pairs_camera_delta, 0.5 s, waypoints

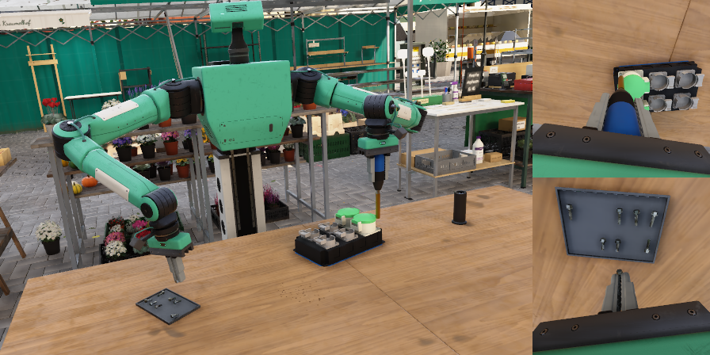R -230 262 1182, 19 94 29, -86 2 50, 3. L 337 -3 1341, 7 96 26, -94 15 -30, 35. Base. Camera 600, -7 -96 -27

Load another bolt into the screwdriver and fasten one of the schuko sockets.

R: position x=+61 y=-27 z=+24 rotation rx=-8.3 ry=-27.2 rz=-30.4 grip=-3 | L: position x=-101 y=-20 z=-38 rotation rx=+0.2 ry=+0.0 rz=+0.8 grip=-35 | base forward=+0 left=+0 turn_left=+0.0
